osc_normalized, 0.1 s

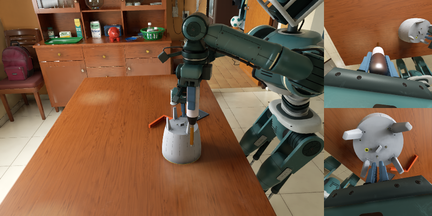R 473 92 183, -5 -15 -99, 95 -31 0, 8. L 492 393 397, -1 0 -100, -38 -93 0, 36. Base. Camera 594 1004 716, -2 -88 -48, -100 3 -3

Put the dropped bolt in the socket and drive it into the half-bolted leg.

[0.000, 0.000, 0.000, 0.000, 0.000, 0.000, 0.83, 0.000, 0.000, 0.000, 0.000, 0.000, 0.000, 0.99, 0.000, 0.000, 0.000]
